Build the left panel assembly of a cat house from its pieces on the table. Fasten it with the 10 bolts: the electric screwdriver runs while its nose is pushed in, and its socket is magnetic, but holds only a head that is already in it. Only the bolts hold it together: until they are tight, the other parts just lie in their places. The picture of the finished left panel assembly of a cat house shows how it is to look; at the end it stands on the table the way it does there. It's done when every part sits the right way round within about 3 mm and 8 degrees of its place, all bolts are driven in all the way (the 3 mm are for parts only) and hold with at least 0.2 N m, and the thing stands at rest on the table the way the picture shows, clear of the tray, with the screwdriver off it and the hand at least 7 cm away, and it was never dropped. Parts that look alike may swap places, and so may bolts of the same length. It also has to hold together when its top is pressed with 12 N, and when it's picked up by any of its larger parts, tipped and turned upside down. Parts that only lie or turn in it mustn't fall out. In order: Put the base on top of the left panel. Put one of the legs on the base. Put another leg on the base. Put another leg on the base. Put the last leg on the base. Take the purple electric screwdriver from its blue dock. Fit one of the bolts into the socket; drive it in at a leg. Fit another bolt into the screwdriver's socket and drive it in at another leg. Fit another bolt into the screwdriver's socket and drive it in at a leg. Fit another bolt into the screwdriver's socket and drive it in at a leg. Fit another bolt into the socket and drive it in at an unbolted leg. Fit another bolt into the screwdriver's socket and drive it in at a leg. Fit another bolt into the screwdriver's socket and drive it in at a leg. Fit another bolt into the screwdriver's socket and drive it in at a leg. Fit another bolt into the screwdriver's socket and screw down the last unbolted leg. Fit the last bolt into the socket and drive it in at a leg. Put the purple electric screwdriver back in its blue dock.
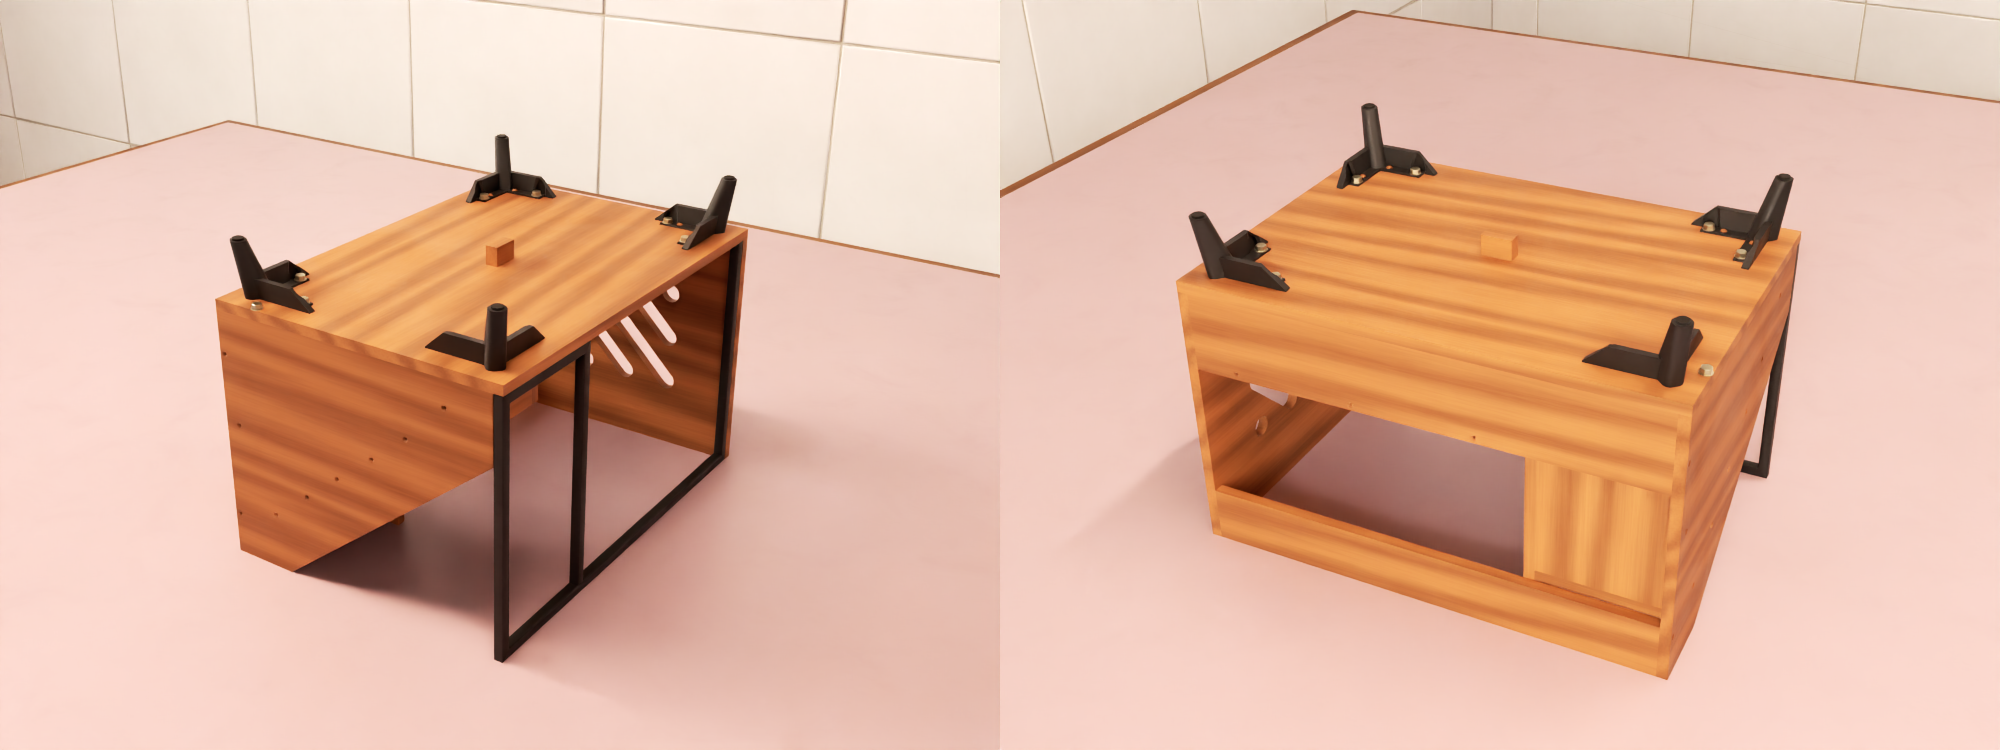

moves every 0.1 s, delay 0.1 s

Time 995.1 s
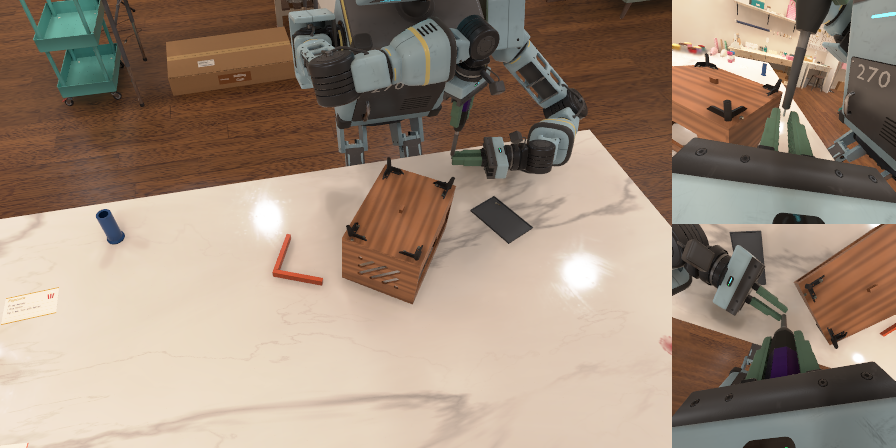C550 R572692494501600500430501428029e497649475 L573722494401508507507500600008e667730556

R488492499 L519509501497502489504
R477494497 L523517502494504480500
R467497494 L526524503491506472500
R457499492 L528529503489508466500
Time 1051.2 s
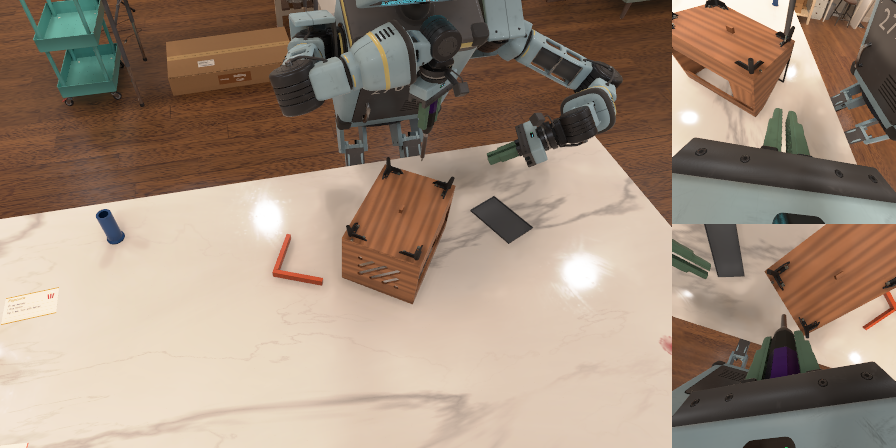C550 R549690489501600500431501428029e478652472 L598721492419559505506500600007e681707554

R457505490 L546494494498500466500
R466507492e464509507 L547493494498500466500
R475509494 L549493495498500466500e500477485
R485509497 L547492495498501468500
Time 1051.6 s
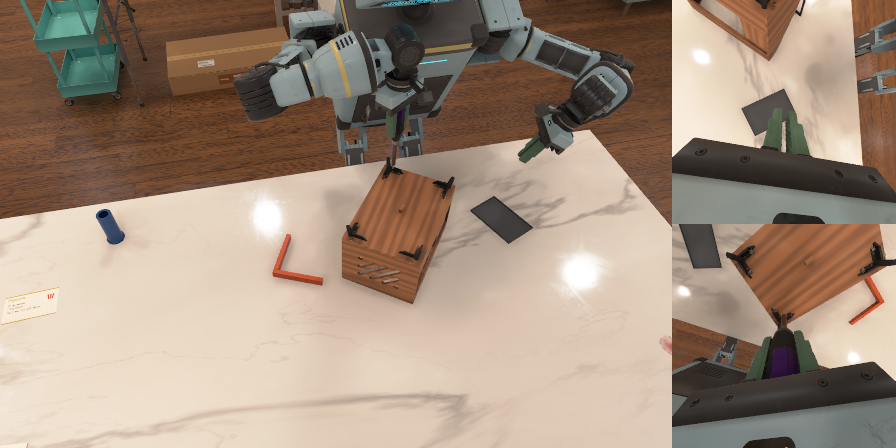C550 R532693485501600500431501428029e459657474 L618718489457590502505500600007e683696549

R494507499 L541491496499501471500e499477490
R499506500 L532494497499500477500e499478493
L522495498499500484500
L513498500500501491500e500491499
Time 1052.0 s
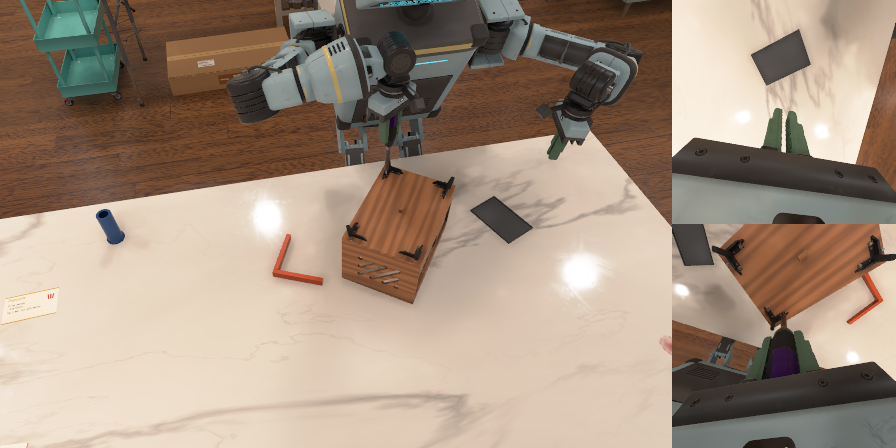C550 R529696484501600500431501428029e454659475 L634715488494600500505500600007e683686545

L505499500500501496500
hold
hold
hold
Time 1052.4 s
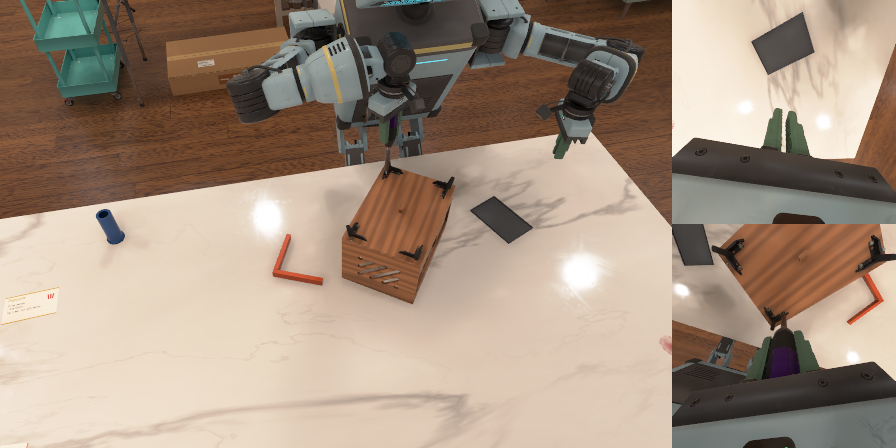C550 R529696484501600500431501428029e454659475 L636714488500600500506500600007e683684544

L500500501
hold
L500500500
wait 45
R500501500
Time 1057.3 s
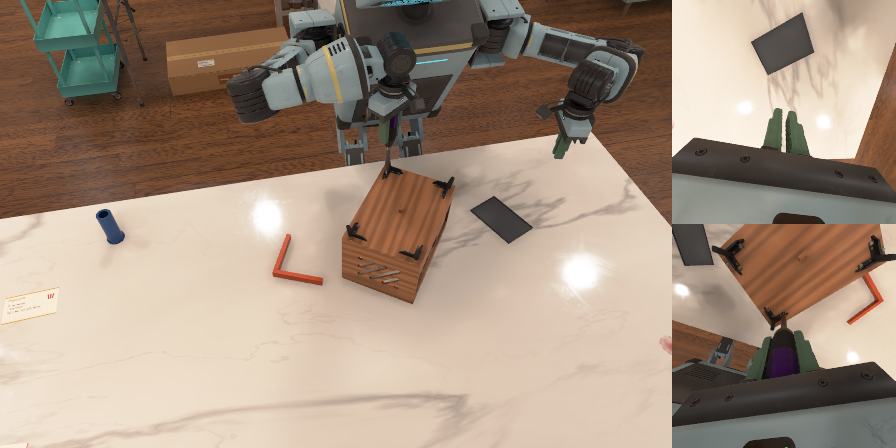C550 R529696484501600500431501428029e454659475 L636714488500600500506500600007e683684545

R500503500
R500505500
R500506501
R500506501
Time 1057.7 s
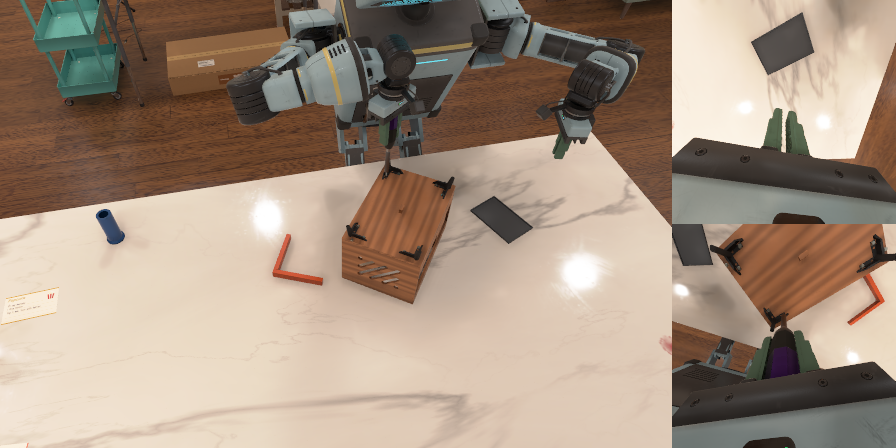C550 R529698484501600500431501428029e454661475 L636714488500600500506500600007e683684545

R500505500
R500504500
R500503500
hold
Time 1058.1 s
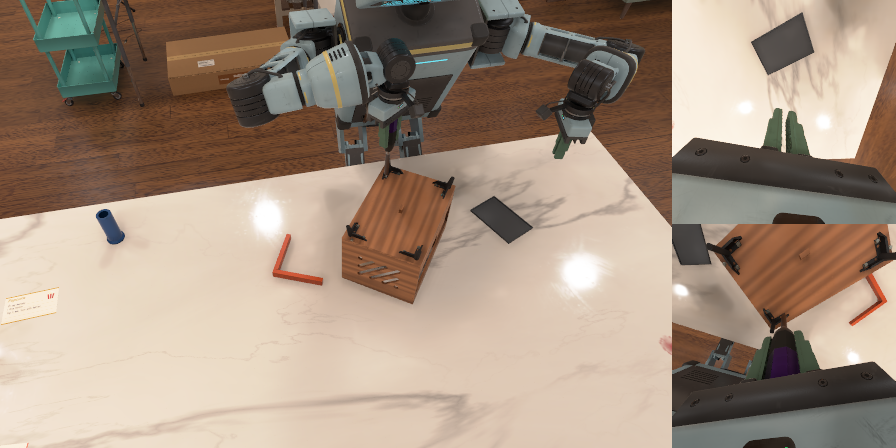C550 R529700485501600500431501428029e454661475 L636714488500600500506500600007e683684545

hold
R500502500
hold
hold
hold
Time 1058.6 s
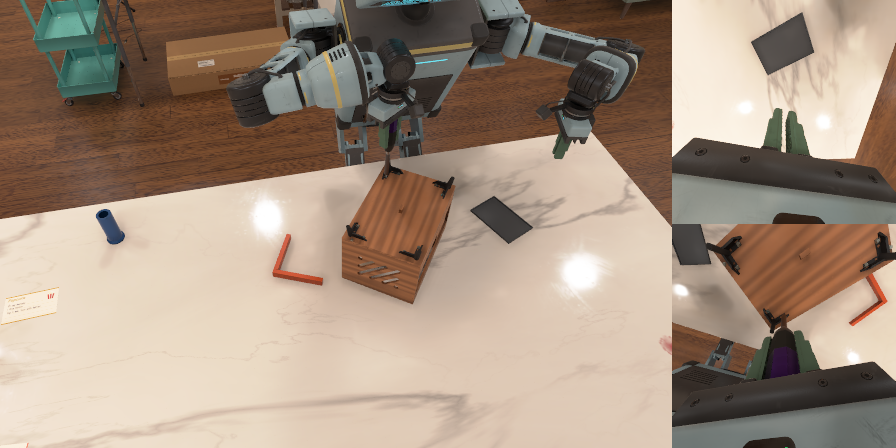C550 R529700485501600500431501428029e454662475 L636714488500600500506500600007e683684545

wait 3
R500501500
R500500500
R500499501
R500499501
R500499501
R500500502
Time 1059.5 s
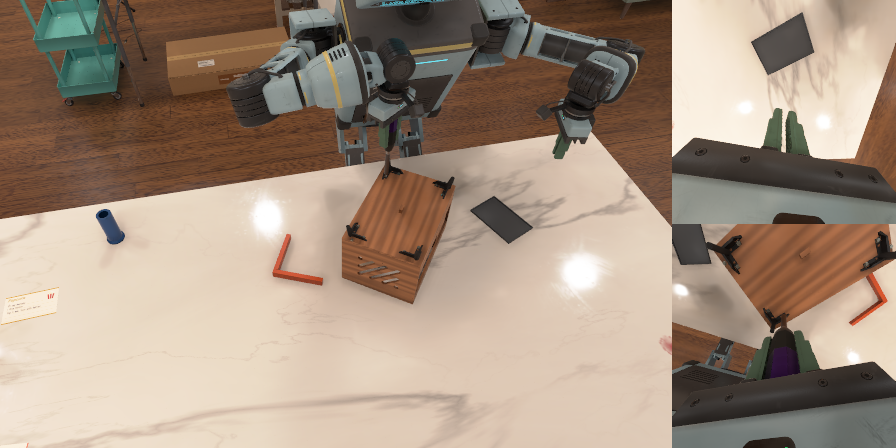C550 R529700485501600500431501428029e454661475 L636714488500600500506500600007e683684544

R500501501
R500501500
R500501500
hold
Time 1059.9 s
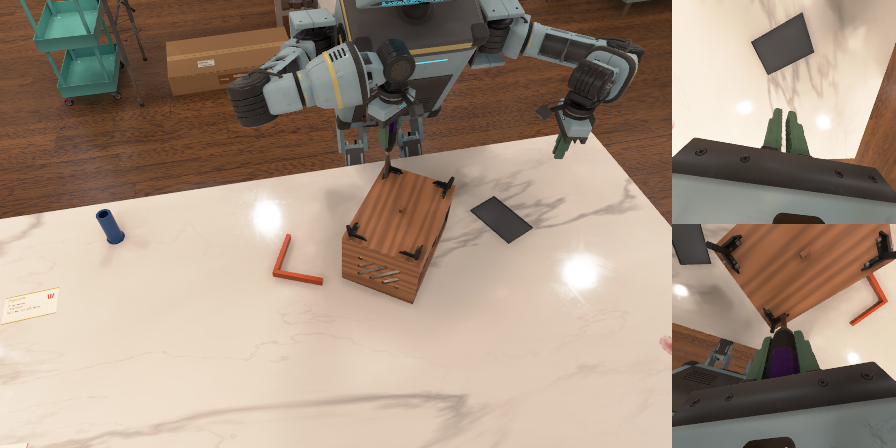C550 R529700485501600500431501428029e454662475 L636714488500600500506500600007e683684545

hold
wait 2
R500499500501500500500
hold
hold
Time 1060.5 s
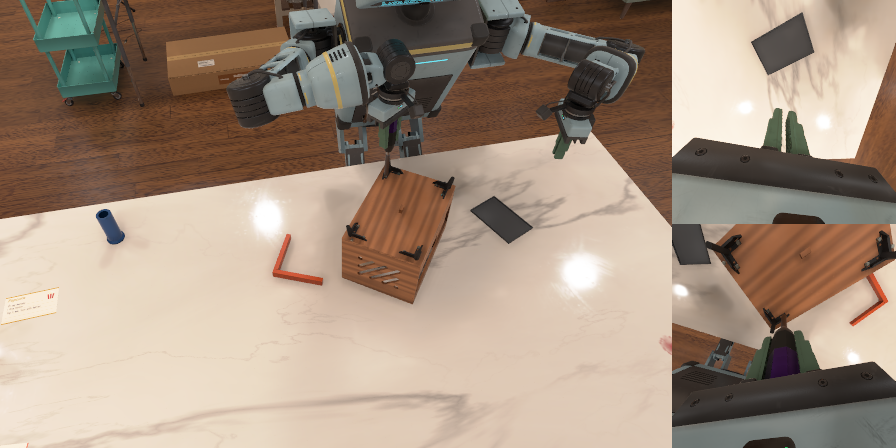C550 R529700485501600500431501428029e454662475 L636714488500600500506500600007e683684545

hold
R500500501
R500502501
R500503500
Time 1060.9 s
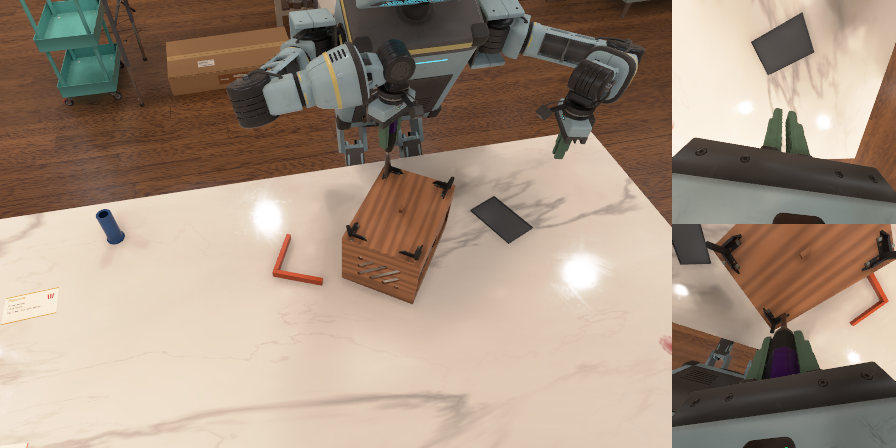C550 R529701485501600500431501428029e454662475 L636714488500600500506500600007e683684545

R500504500
R500503500
hold
hold
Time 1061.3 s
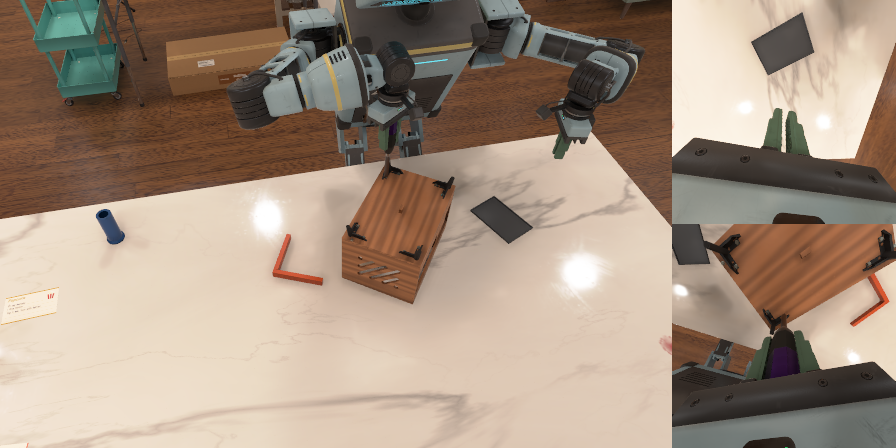C550 R529702485501600500431501428029e454663475 L636714488500600500506500600007e683684545

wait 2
R500503501e502510497
hold
R500503500
hold
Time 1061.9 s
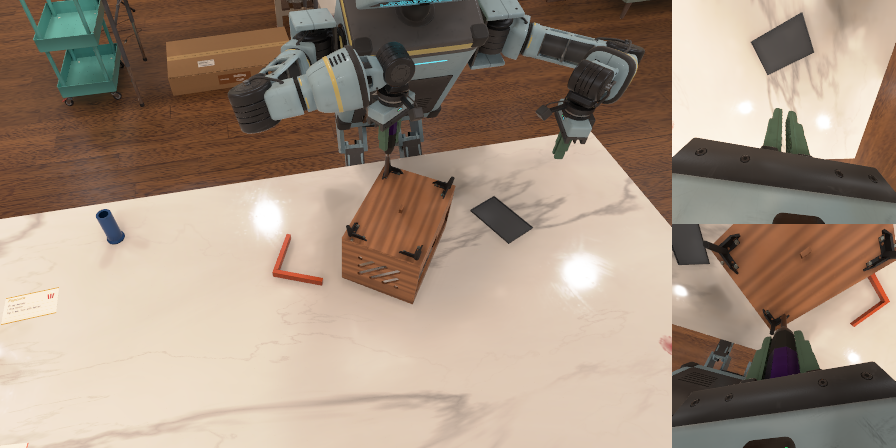C550 R529702485501600500430501428029e454665474 L636714488500600500506500600007e683684544

R500503501
R500504501
hold
hold
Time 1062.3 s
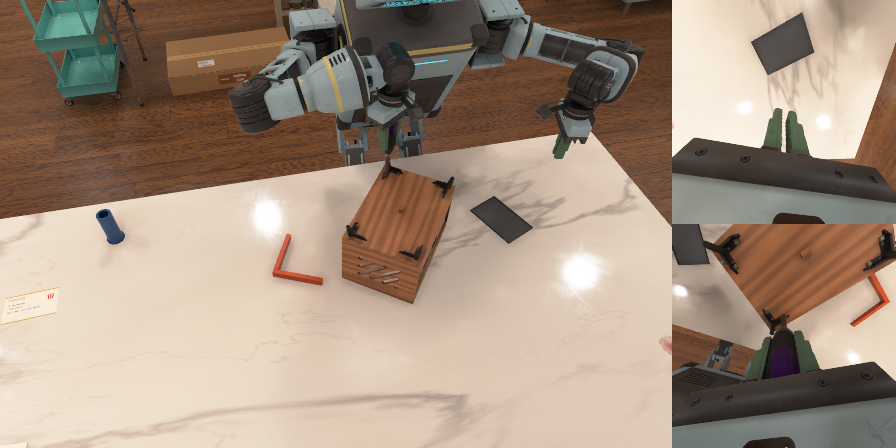C550 R529702485501600500430500428029e454665474 L636714488500600500506500600007e683684544

hold
hold
R500504500
hold
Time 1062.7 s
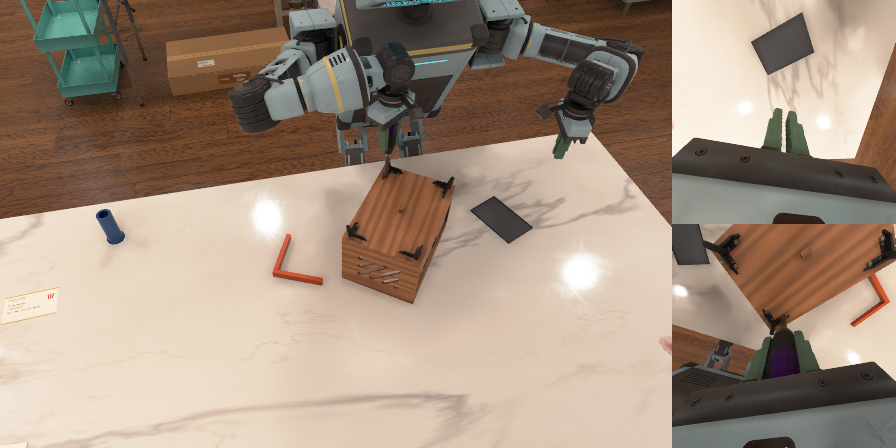C550 R529702485501600500430501428029e454665474 L636714488500600500506500600007e683684544

hold
hold
hold
R500504501
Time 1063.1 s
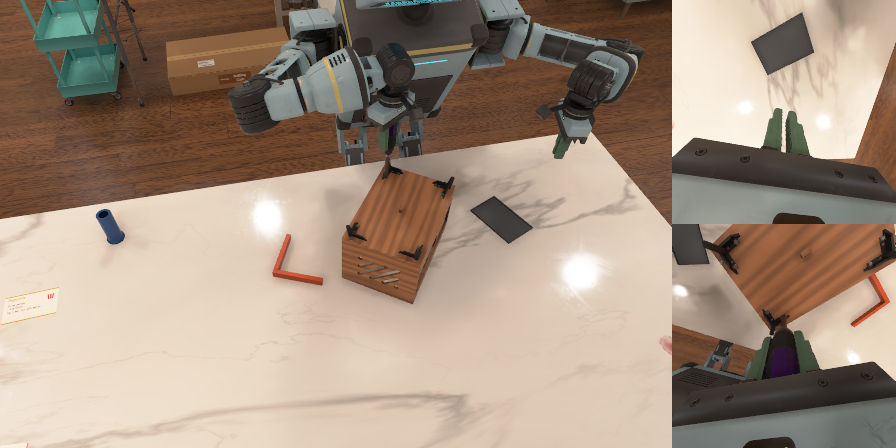C550 R529702485501600500431501428029e454665474 L636714488500600500506500600007e683684544

hold
hold
hold
hold
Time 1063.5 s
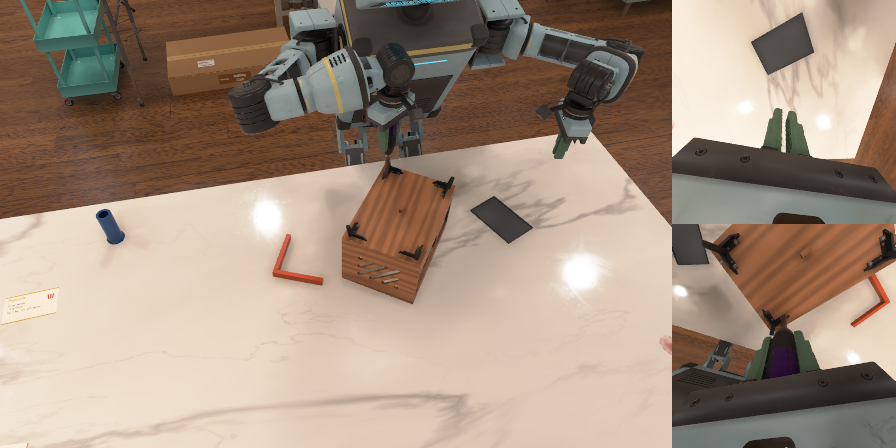C550 R529703485501600500430500428029e454665474 L636714488500600500506500600007e683684544

R500504500
hold
hold
hold
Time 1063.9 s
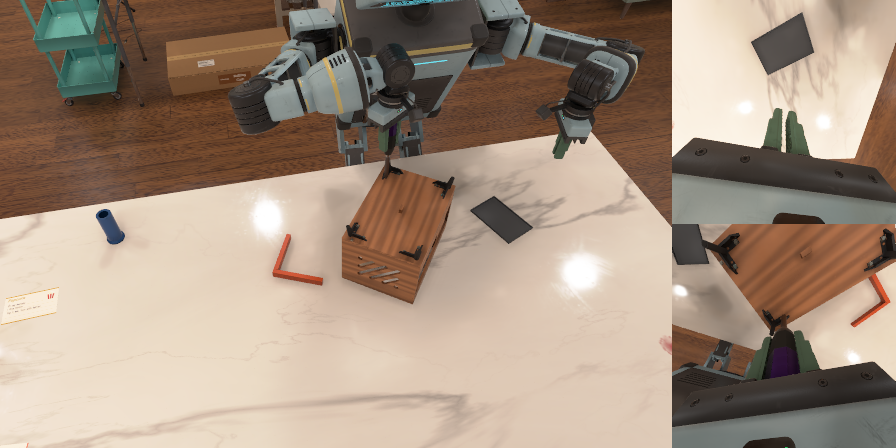C550 R529703485501600500431501428029e454665474 L636714488500600500506500600007e683684544

hold
R500504501
hold
hold
